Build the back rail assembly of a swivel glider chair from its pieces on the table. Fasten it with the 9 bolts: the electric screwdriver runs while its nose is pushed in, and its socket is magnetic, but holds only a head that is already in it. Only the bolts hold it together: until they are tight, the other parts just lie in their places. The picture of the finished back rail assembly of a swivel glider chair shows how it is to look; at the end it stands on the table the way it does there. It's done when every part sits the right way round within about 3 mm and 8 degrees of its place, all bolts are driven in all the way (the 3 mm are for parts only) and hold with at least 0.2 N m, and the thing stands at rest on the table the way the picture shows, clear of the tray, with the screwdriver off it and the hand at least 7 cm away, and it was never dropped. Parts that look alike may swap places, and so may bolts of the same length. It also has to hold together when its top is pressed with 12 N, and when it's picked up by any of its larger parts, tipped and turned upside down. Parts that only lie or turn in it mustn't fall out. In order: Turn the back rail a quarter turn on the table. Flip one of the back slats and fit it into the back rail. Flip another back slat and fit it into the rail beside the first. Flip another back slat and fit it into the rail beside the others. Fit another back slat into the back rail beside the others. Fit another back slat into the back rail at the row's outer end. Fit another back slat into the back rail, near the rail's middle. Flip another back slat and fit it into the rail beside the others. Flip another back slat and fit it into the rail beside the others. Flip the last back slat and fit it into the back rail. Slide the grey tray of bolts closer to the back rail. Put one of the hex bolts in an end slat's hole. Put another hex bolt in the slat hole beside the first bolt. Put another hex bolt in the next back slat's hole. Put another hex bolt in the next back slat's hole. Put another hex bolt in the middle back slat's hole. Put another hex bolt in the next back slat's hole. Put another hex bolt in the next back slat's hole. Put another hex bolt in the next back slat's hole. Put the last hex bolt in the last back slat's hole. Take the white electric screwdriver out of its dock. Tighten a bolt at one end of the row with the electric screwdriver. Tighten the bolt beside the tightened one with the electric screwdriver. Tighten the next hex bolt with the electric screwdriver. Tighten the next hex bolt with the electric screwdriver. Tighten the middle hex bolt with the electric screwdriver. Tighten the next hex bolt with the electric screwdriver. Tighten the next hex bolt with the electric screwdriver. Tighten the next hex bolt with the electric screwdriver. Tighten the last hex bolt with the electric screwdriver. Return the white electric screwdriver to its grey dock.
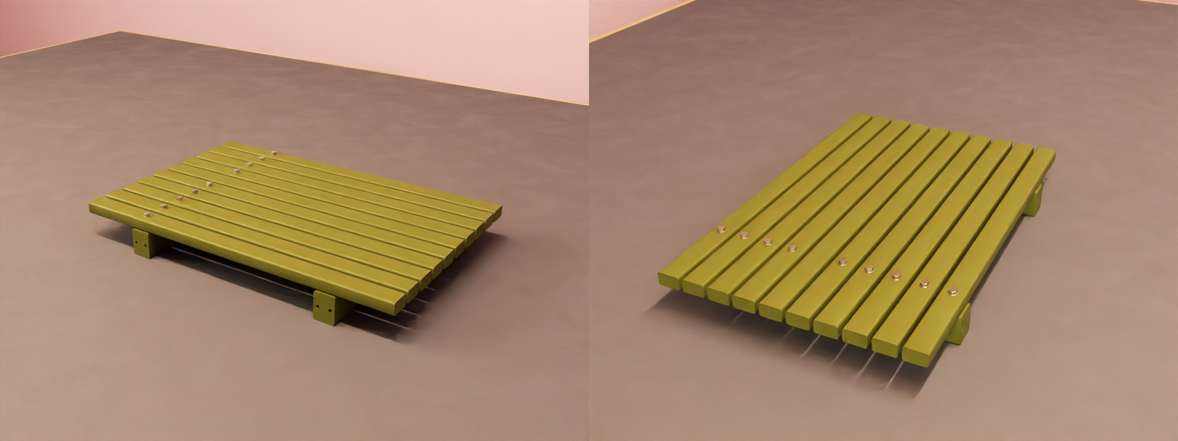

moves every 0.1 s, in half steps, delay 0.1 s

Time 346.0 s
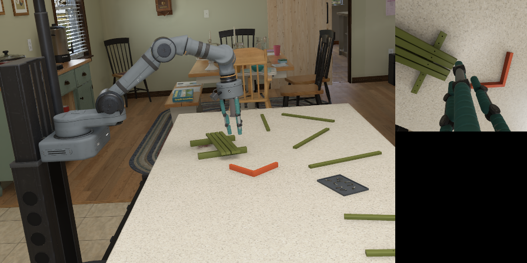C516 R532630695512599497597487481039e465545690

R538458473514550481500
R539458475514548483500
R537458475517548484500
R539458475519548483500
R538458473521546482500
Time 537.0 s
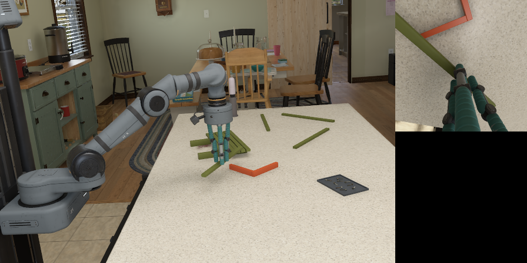C516 R512642649500600499588499452027e459580626

B500571501
B499569501
B499567501
B500564501
B500560501
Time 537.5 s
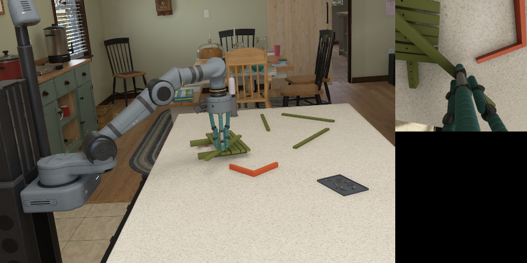C516 R515642688500600499588499453027e462580664

B500556500
B500551500
B499546501
B500540501
B501534500
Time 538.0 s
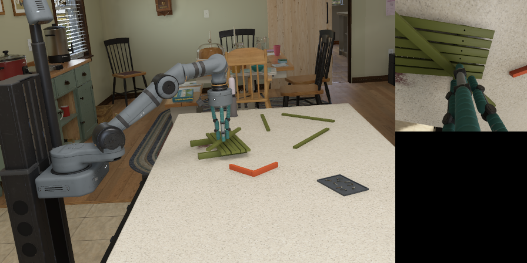C516 R517642715500600499588499453027e464580691

B500527500
B499520500
B500512500
B500505500
hold
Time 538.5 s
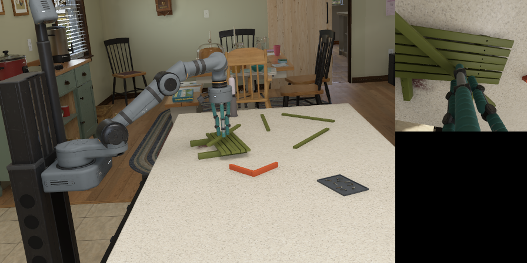C516 R518642725500600499588499453027e465580701

hold
hold
hold
hold
hold
hold
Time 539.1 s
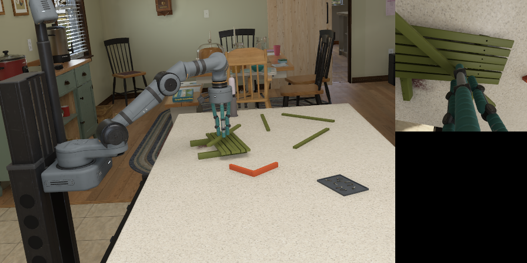C516 R517642724500600499588499453027e465580701

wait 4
R498500501500498500500
R494498502500492500500
R490496502500484500500
R484496503500474500500
R479496502500464500500
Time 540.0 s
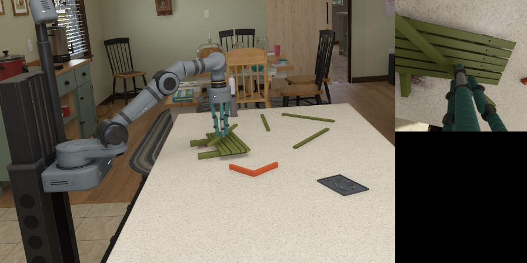C516 R515641725500600499593499464027e463578700

R473496503500456500500
R469496504501454502500
R469498504501454502500
R473502503501456502500
R477506503500464500500
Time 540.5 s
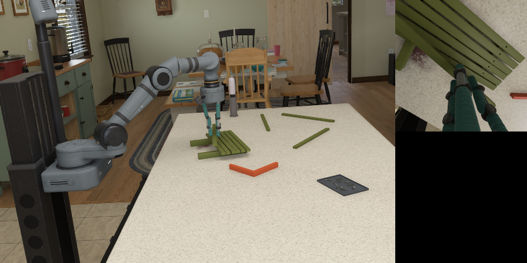C516 R508641726500600500600500506027e457573697

R484510503500476500500
R490512502500486500500
R496510500501494502500
hold
R500500500500500500500
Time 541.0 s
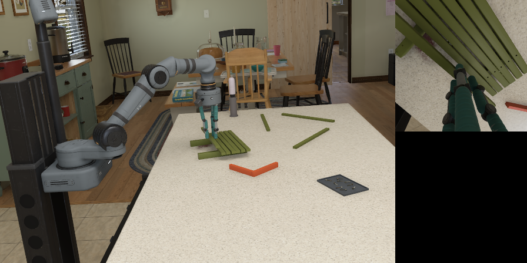C516 R505643726500600500598500519027e455572696

hold
hold
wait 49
R500502500
R500508500497500499500
R500516500493498499500
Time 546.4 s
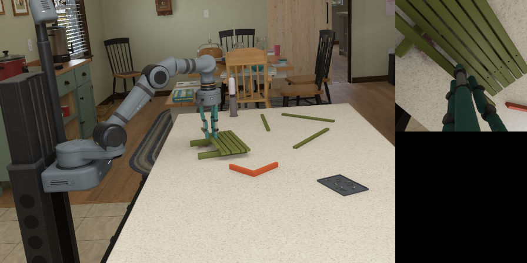C516 R505644726500600499598500519027e455572696

R500522500493498499500
R501522502493500499500
R500516500
R498510501497500499500
hold
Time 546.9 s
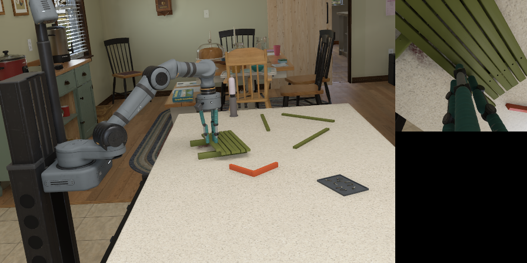C516 R505649726502600493598500520027e455573699

R499502498
R500504500
R500504500
hold
hold
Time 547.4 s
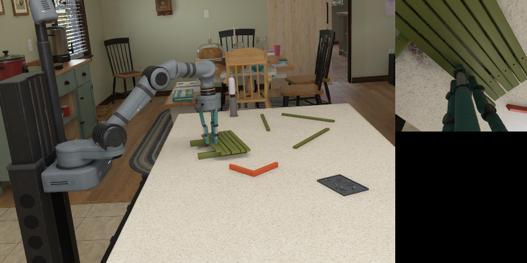C516 R505650726501600494598500520027e455573698

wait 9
R500500500
R500498500
R500496500
hold
hold
hold
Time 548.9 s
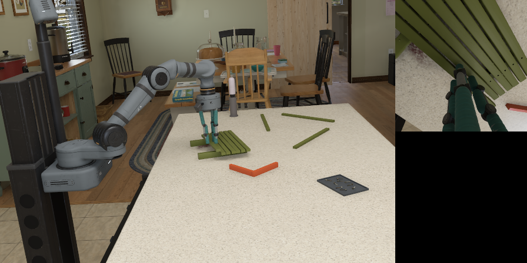C516 R505649726502600493598500520027e455573699

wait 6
R499500498502500499500
R499502498504500498500
hold
hold
hold
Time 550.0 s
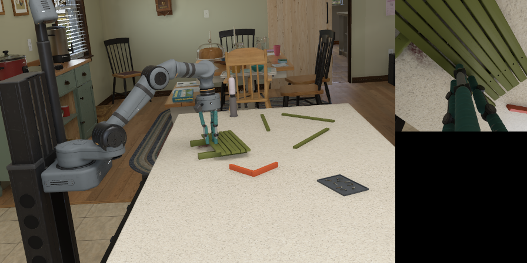C516 R505649726502600495598499520027e454573697

hold
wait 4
R500500500500500500515
R500500500500500500508
hold
hold
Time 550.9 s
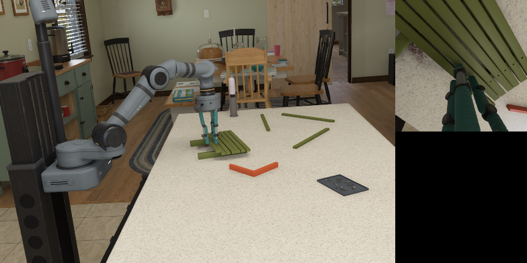C516 R505649726502600495598499520036e454573697

hold
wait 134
R500496500500500500505
R500486500
R500474500
R500462500
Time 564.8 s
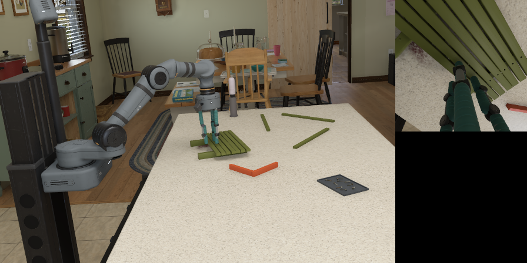C516 R505647726502600495598499519040e454572698

R500460500
R500464500
R498474501
hold
R500498500
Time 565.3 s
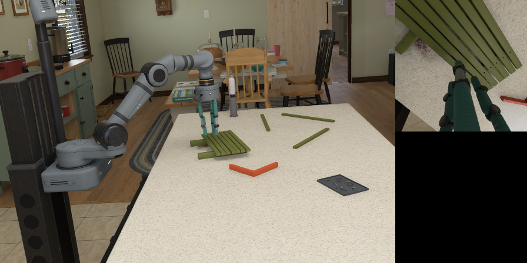C516 R505638726502600495598499520040e453570698

hold
hold
B500501500
B500508500
B500520500
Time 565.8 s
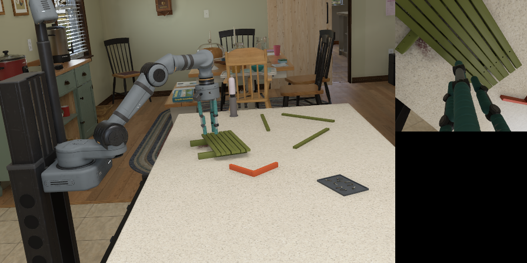C516 R505638727502600495598499520040e454570700

B500535500
B500547499
B500556499
B500559499
B500558500
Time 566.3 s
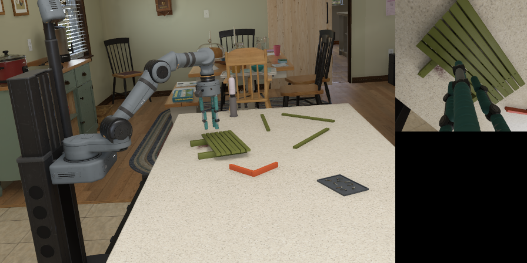C516 R507638752502600495598499519040e456570725

B500553500
B500545499
B500533499
B500519500
hold
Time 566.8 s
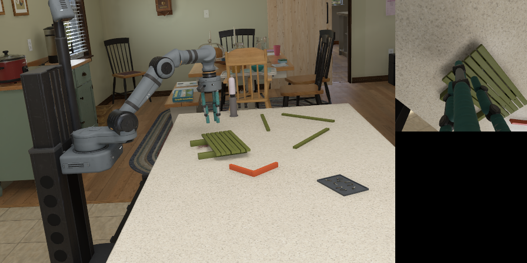C516 R509639774502600494598499519040e457570747

hold
hold
hold
hold
hold
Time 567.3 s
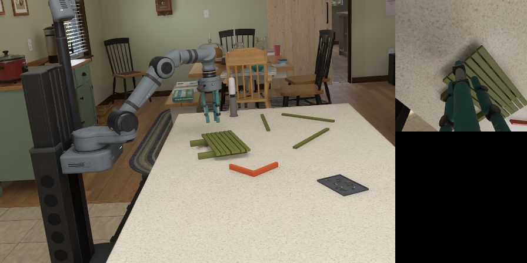C516 R509638774502600495598499519040e457570746

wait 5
R500500500500500500466
R501500502502504499500
R502500506503510497500
R505502511508520492500
R506504515511530491500
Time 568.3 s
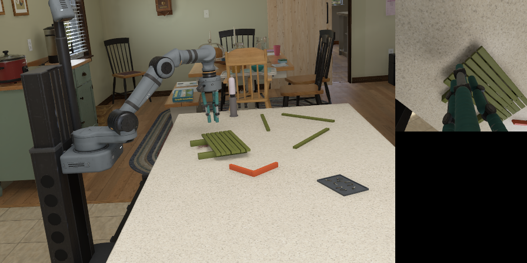C516 R509638775504600496599497514018e456569745

R508506518518540490500
R510506524521546489500
R510506524523550488500
R508506525524550490500
R510508524527548491500
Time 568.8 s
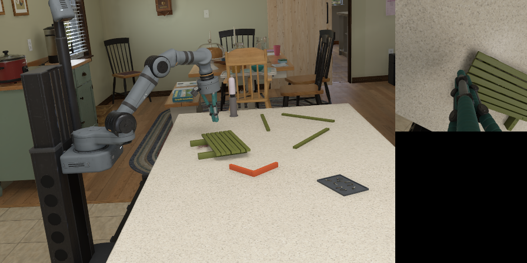C516 R512640780515598509595488472003e451567739

R512506523527548493500
R512504523530548494500
R511504526531548496500
R513504525532546499500
R516504523534546499500
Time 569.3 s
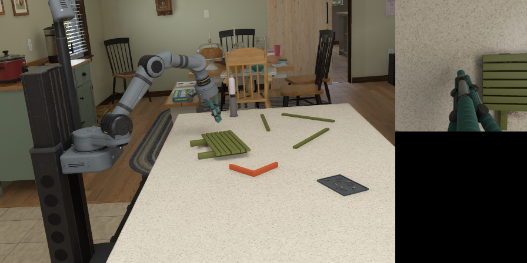C516 R515642787529593524572496430003e447566733

R526506521535546500500e494514481
R540506522536544502500
R561508522536542504500
R578508519538542503500
R587506515539540505500
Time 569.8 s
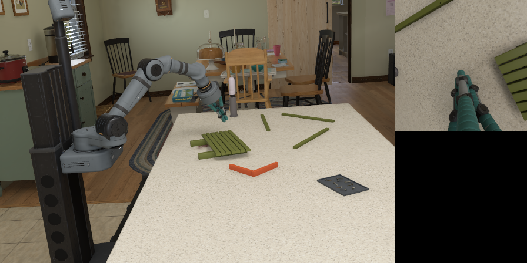C516 R526644793540583539537524410003e450572731

R591504514540538507500
R594506517542538506500
R595506518543538508500
R592504517543536510500
R591502514543534510500
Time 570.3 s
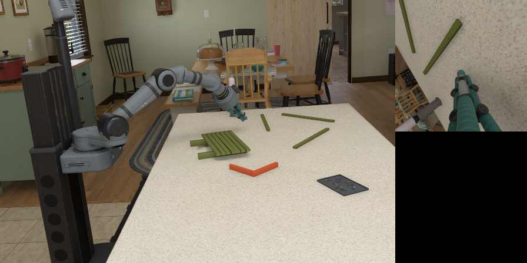C516 R550646798550570551501559419003e464585733

R589504514546532511500
R590506518546530511500
R584506519541526511500
R572504517537522510500
R555502511529518507500
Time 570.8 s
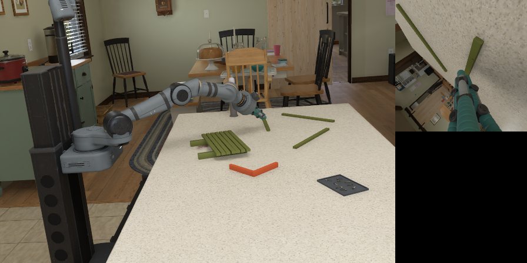C516 R573647803557555561473583451003e477603736

R537500506521512504500
R521500504511506500500
R509500501504502498500
hold
hold
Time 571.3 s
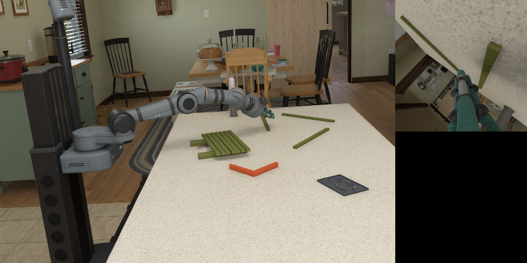C516 R580648804560549563467587465003e480608738

hold
hold
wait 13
R500502500
R500506500
R500514500
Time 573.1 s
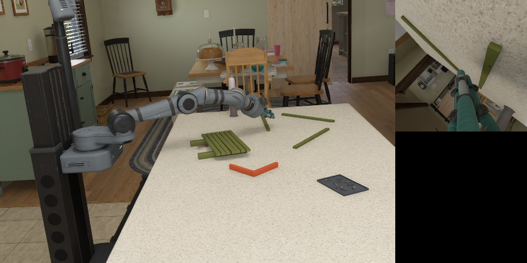C516 R580648804560549563467587465003e480609738

R502524499
R504530498
R502530499
R500526500
R502518499
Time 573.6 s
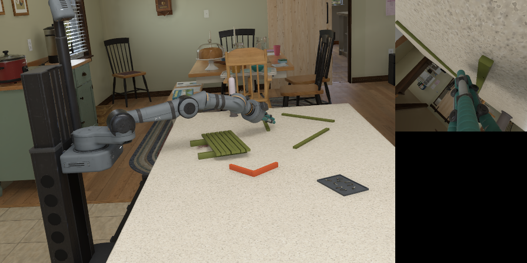C516 R580655804560548563467587465003e480614737

R500512500
hold
hold
R500500500
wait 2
R500504500
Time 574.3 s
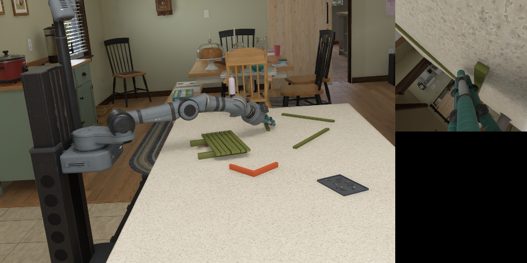C516 R580657804560549563467587464003e480615737

R500508500
R500510500
R500510500
R500510500
R500510500
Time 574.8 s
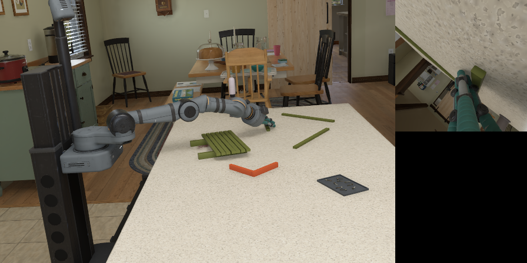C516 R580659804561548563467588465003e480617737

R500500500
hold
hold
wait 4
R500498500
R494498502
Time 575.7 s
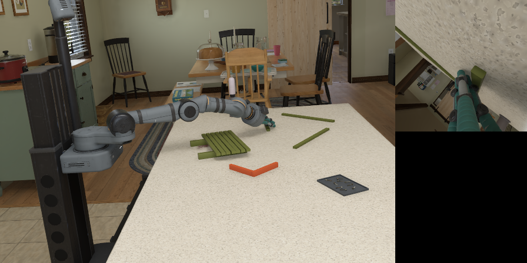C516 R580659804560549563467587465003e480617737

R483500507
R472500512
R465502515
R461502516
R460502517
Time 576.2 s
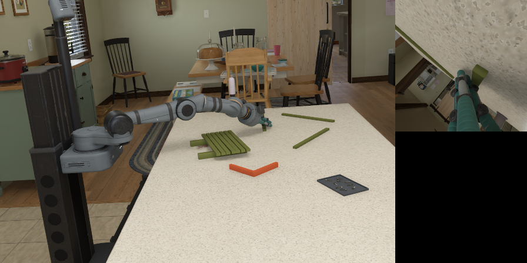C516 R574658806561548563467588465003e475614736

R458502518
R458500518
R454502520
R454502520
R454504520
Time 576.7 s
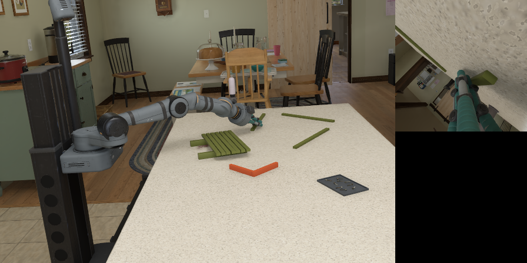C516 R563658811561548563467588465003e466611735

R454504520
R451504519
R450504519
R462502514
R480502509
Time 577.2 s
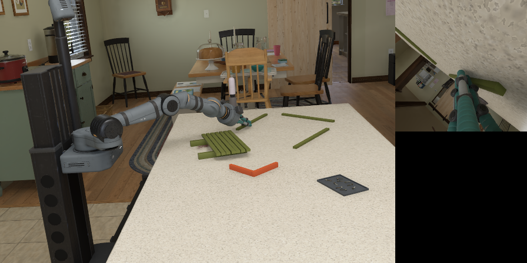C516 R550659816561548563467588465003e458608736

hold
hold
hold
hold
hold
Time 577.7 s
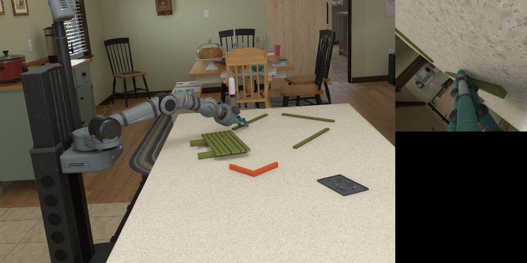C516 R548659816560548563467587465003e457608736

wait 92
R500496500
R499486498
R497474497
R491460493495500504500
R480452489489498509533
